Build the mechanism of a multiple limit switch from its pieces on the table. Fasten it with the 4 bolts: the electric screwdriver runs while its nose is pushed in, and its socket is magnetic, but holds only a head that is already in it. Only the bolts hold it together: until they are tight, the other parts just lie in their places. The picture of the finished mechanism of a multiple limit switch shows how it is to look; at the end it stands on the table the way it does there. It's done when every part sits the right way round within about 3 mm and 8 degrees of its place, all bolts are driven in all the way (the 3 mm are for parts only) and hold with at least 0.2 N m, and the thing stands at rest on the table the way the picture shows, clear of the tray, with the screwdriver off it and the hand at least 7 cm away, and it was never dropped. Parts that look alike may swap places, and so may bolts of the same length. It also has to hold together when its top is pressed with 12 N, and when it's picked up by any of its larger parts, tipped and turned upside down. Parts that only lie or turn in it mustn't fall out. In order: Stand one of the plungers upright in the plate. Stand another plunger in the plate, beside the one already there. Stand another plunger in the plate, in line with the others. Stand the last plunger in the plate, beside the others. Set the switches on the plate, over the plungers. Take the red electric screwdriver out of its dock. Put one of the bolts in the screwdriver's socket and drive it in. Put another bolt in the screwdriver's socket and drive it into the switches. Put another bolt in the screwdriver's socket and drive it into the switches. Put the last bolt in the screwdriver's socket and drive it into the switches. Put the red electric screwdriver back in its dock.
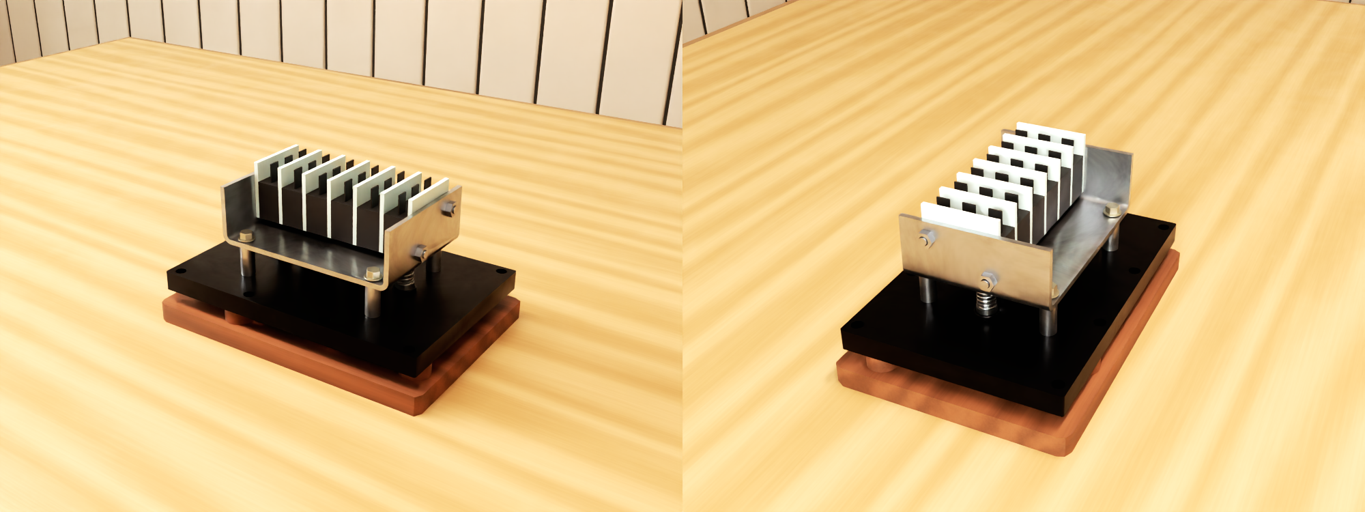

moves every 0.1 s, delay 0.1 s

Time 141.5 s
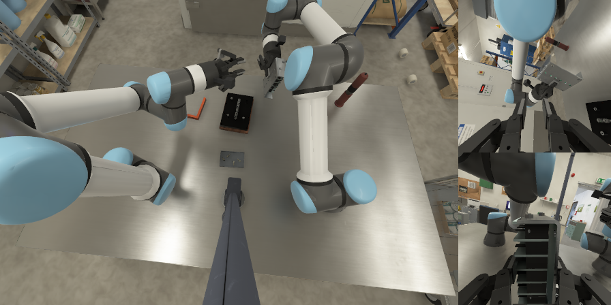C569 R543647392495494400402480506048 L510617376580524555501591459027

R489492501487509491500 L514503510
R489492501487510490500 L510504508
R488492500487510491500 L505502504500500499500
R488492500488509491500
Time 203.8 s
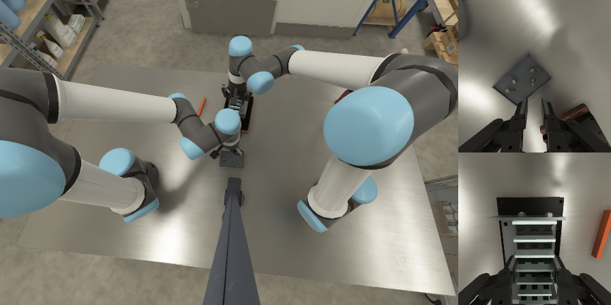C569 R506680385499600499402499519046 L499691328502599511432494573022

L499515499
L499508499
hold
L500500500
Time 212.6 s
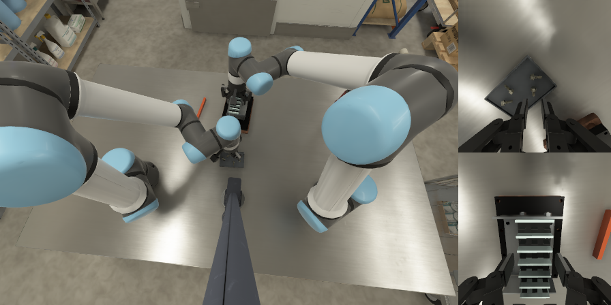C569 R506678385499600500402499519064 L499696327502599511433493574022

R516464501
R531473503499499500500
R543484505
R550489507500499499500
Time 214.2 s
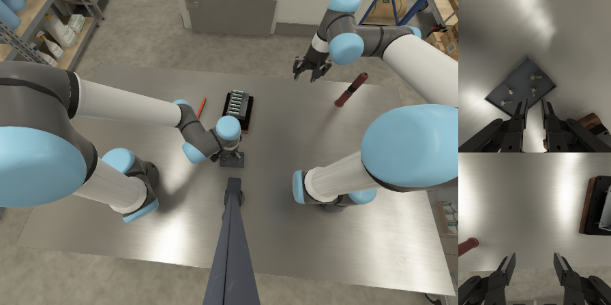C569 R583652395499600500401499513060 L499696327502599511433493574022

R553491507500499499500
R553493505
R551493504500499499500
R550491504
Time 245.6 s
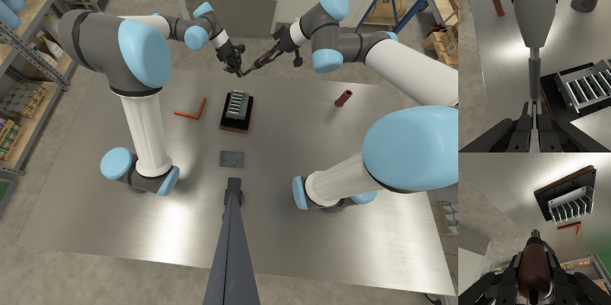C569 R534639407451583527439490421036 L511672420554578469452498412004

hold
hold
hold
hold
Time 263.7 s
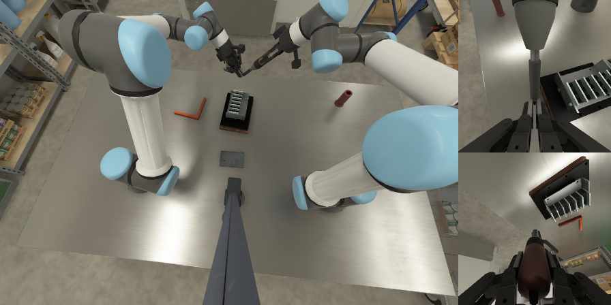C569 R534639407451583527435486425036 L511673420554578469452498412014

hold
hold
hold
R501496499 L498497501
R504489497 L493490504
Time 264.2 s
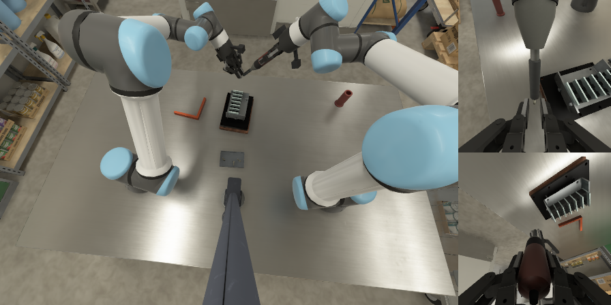C569 R535639407451583527435486425036 L511672420554578469452498412018

R504484494500498499500 L489484501501501501500
R500485492499495495500 L488483488502502503500
R493488491498491490500 L489485472504504506500
R486491490497486485500 L489489459505506508500
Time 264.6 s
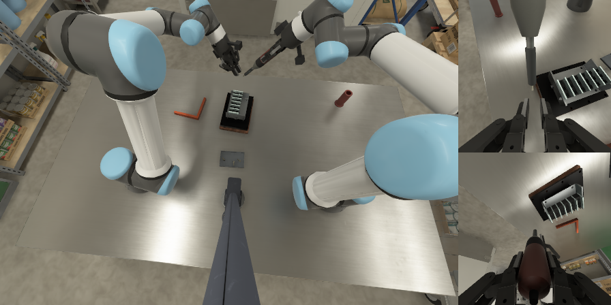C569 R534633404456587522440490421036 L506666415550581470449499414018

R482494490496483482500 L491493452506507509500
R481494489496482481500 L493497449506508510500
R480494488496482481500 L494498448507508510506
R481494488496482481500 L493500450507507510500
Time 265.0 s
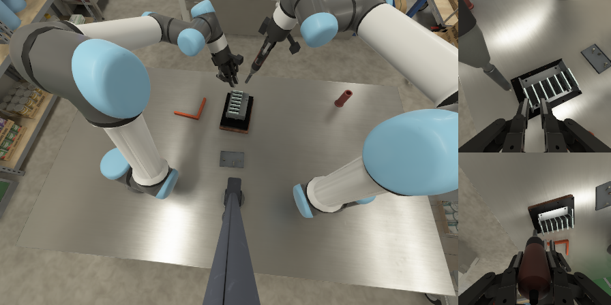C569 R526631399479597508461499408036 L503664393535590474441500420021

R483497489496484483500 L493501450506507510500
R487503491497487487500 L493504450506507510500
R491512493498491491500 L492506450506507509500
R495520497 L492507451506507509500
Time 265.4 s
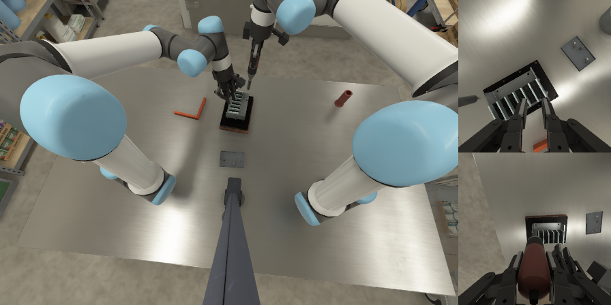C569 R521633395498600501480501402036 L499665372520596480433499426024

R499524499 L491509452506507510500
R500521500 L491512453506507509500
R501514500500500500500 L491516453506507509500
R501505500 L491518455506507509500
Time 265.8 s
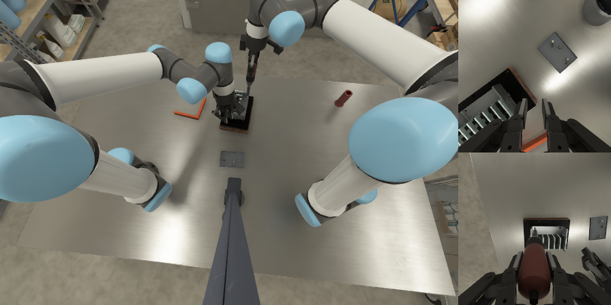C569 R520642395499600501480501402036 L496671351505599488426496433024

L490520454506507509500
L490521456505506508500
L491524457505506508500
L494527462504505507500
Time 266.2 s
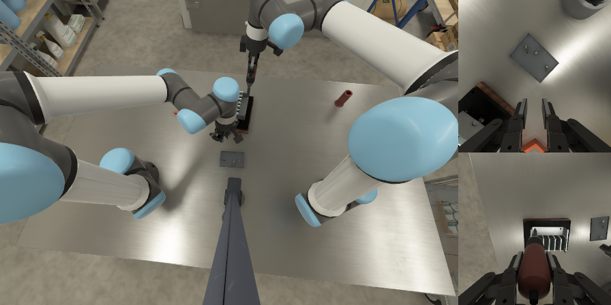C569 R521642395499600501480501402036 L491680332492600497420492440024

L496528472503504505500
L497528483502503503500
L498526491
L500520496500500500500
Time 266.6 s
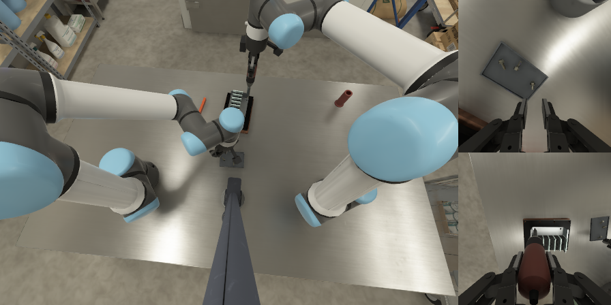C569 R521642395499600501480501402036 L490692323486599501418489443024

L501513500
L500507500
L500502500
hold
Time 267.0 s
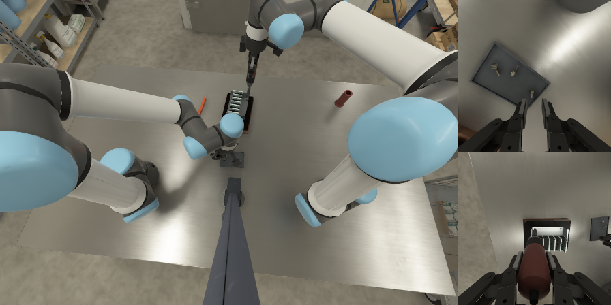C569 R521642395499600501480501402036 L490696323486599501418489443024

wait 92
L500500500500500500486
L500502501
L500504502500499500500
L500505502
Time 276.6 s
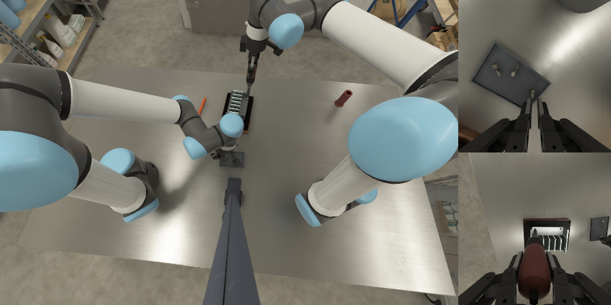C569 R521642395499600501480501402036 L490696323486599501418489443010

L501505501
L501505501
L500506501
L499506500
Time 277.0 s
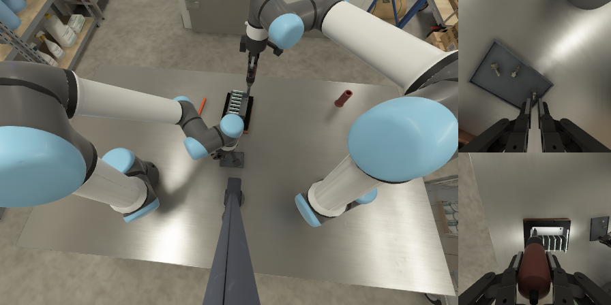C569 R521642395499600501480501402036 L490699324486599501419489443010

L500506500
L500506500
hold
L500502500500499500490
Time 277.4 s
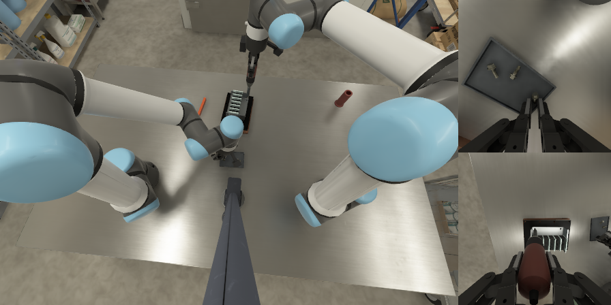C569 R521642395499600501480501402036 L490701324486599501419489443010

hold
L500500500
hold
hold
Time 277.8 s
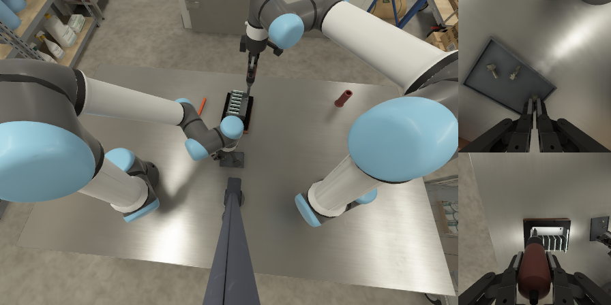C569 R521642395499600501480501402036 L490701324486599501419489442004

hold
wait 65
R500500500
R500502500
R500504501
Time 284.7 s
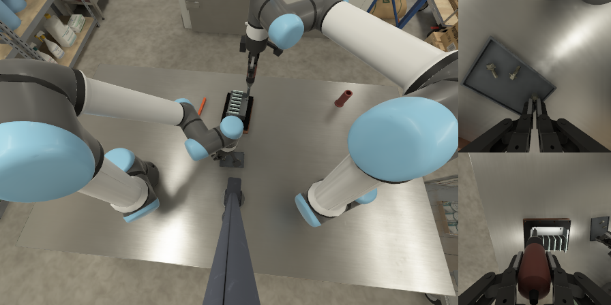C569 R521643395499600501480501402036 L490701324486599501419489442004

R500504501
R499504501
R499504500
R500505500
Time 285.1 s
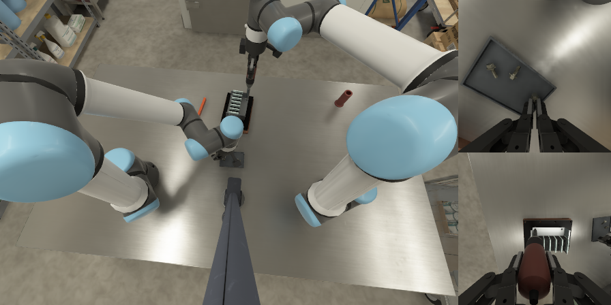C569 R520645395499600501480501402036 L490701324486599501419489442004

R500504500
R500504500
R500503500
R500504500
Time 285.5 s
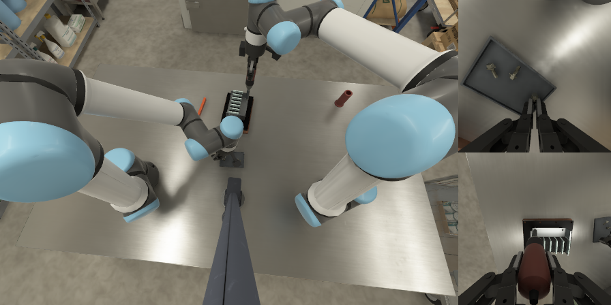C569 R520648395499600501480501402036 L490701324486599501419489442004

R500504500
R500504500
R500503500
R500502500
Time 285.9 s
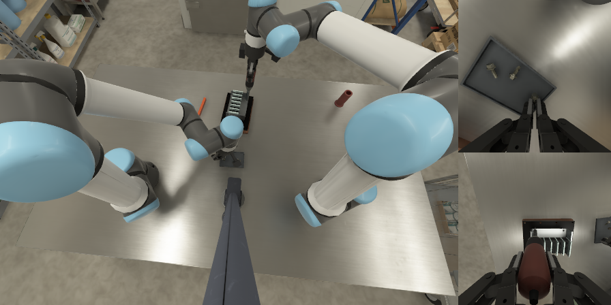C569 R520649395499600501480500402036 L490701324486599501419489442004

R500499500
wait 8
R500500500
R500502500
R500504500
R500505500
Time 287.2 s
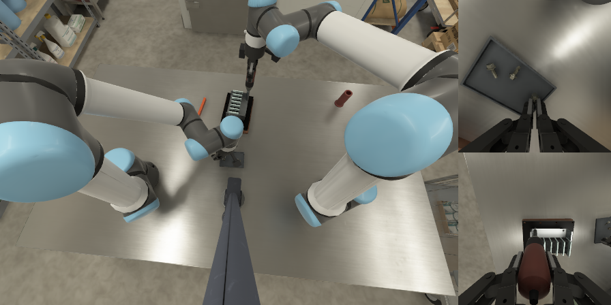C569 R520650395499600501480500402036 L490701324486599501419489442004

R500504500
R500504500
R500505500
hold
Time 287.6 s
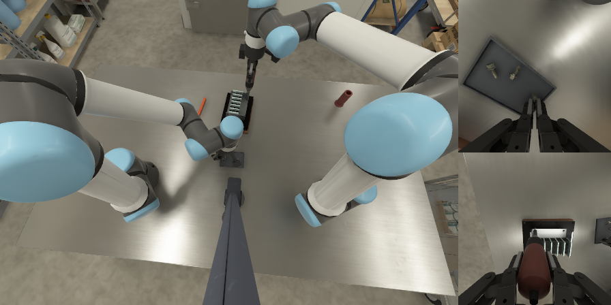C569 R520650395499600501481500402036 L490701324486599501419489442004

hold
R500505500
hold
R500505500
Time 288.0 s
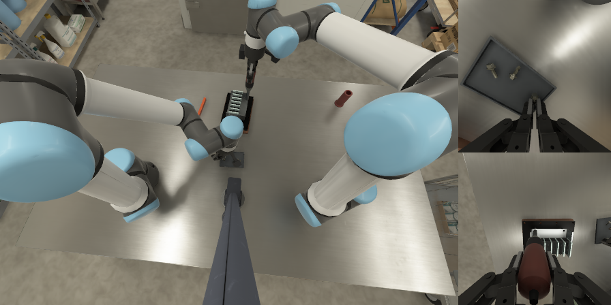C569 R520650395499600501481500402036 L490701324486599501419489442004

hold
R500505500
hold
R500505500
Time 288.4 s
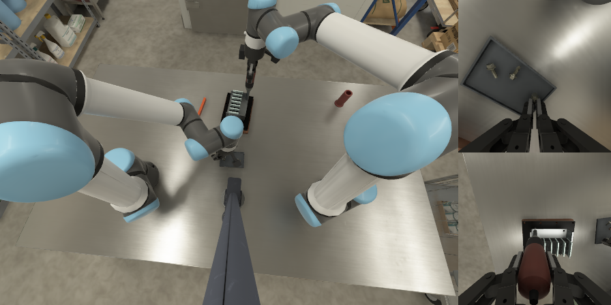C569 R520651395499600501481500402036 L490701324486599501419489442004

R500506500
hold
hold
hold
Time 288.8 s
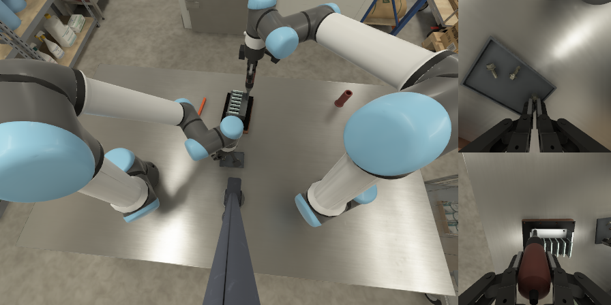C569 R520651395499600501481500402036 L490701324486599501419489442004

hold
hold
hold
R500505500
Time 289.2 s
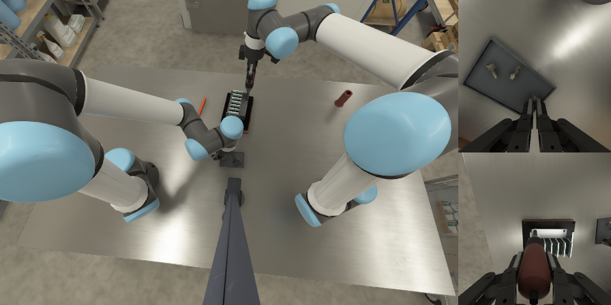C569 R520651395499600501481500402036 L490701324486599501419489442004

hold
R500505500
hold
R500506500
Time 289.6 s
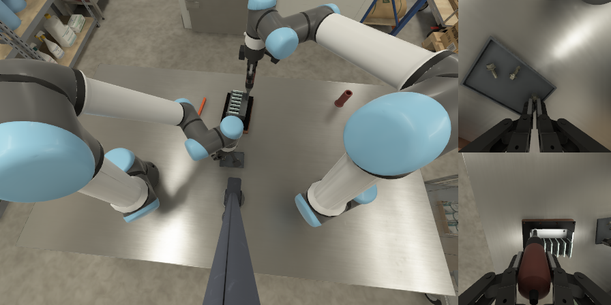C569 R520651395499600501481500402036 L490701324486599501419489442004

hold
R500505500
hold
R500505500
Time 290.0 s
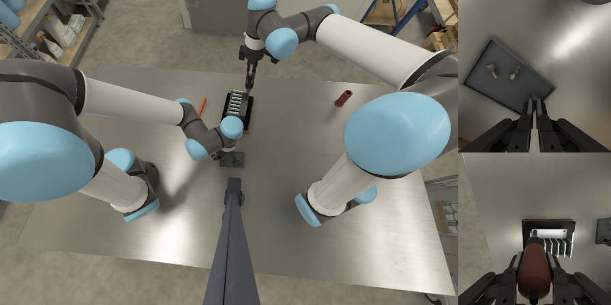C569 R520651395499600501481500402036 L490701324486599501419489442004

hold
R500505500
hold
R500505500
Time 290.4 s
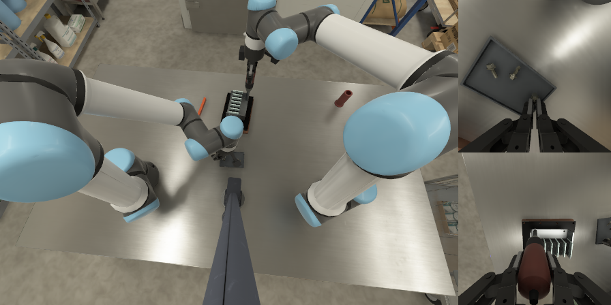C569 R520652395499600501481500402036 L490701324486599501419489442004

hold
R500505500
hold
R500505500
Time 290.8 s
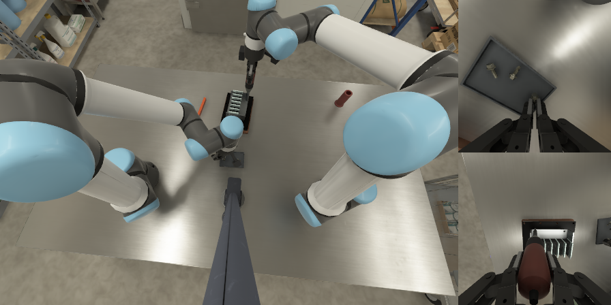C569 R520652395499600501481500402036 L490701324486599501419489442004

hold
R500505500
hold
hold
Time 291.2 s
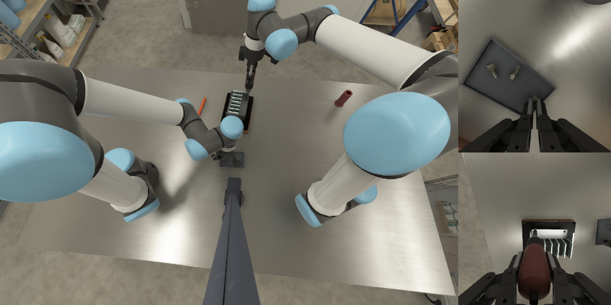C569 R520652395499600501481501402036 L490701324486599501419489442004

hold
hold
hold
hold
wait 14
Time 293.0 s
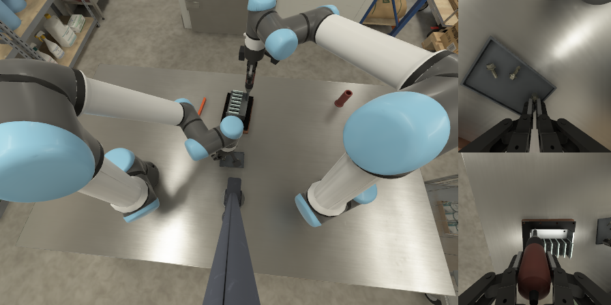C569 R520652395499600501481500402036 L490701324486599501419489442004

hold
hold
hold
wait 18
R501502500 L500492500
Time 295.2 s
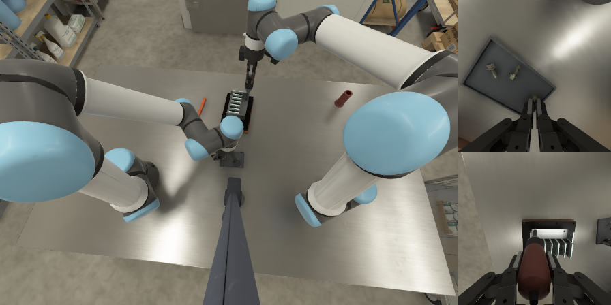C569 R520652395499600501481500402036 L490701324486599501419489442004

R501499500 L501482500
R501496500 L500472503499499498500
R501494500 L496467509497497496500
R501487500 L491470519494494492500
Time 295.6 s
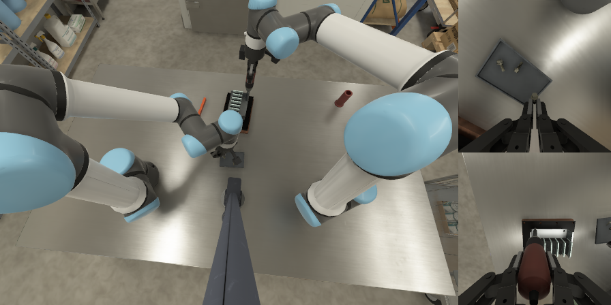C569 R520651395499600501480500402036 L490691325490599499420491441004

R501475500 L486477529492491488500
R497466499500499500500 L483484537490488485500
R492460497501497501500 L482488543489486482500
R481465491502490503500 L481491545488486481500
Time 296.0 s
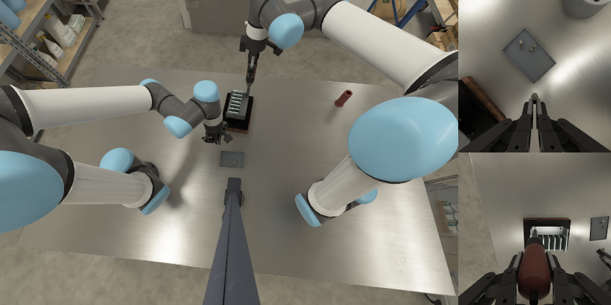C569 R519638394498600501482501402036 L483682340514598485430499428004

R468474485504482506500 L480493547488486481500
R461482482506477508500 L480493548488486481500
R460481481506475509500 L480493549488486481500
R461481481506476509500 L481491548488486481500
